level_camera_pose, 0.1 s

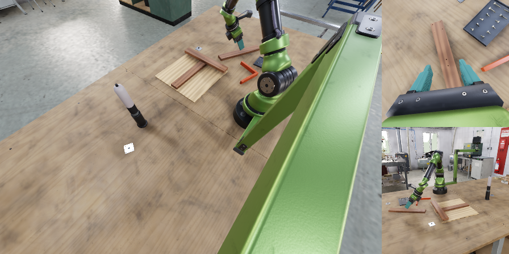R 299 461 834, 56 81 18, 28 2 -96, 66. Camera 527, 0 88 47, 100 0 0
R575615459556581518528502404066

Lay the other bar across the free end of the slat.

R580617460559577524537501407066
